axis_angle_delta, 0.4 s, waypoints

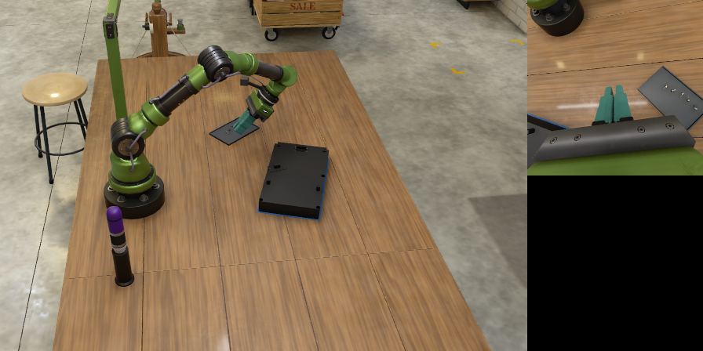R 324 196 861, -64 -6 -77, -10 100 0, 6. Camera 143 -1389 1902, 13 78 -61, 99 -14 3

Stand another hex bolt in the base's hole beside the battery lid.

position: 0.9 -2.3 0.1; rotation: -0.09 0.26 0.96 27.7; gripper: 0.0
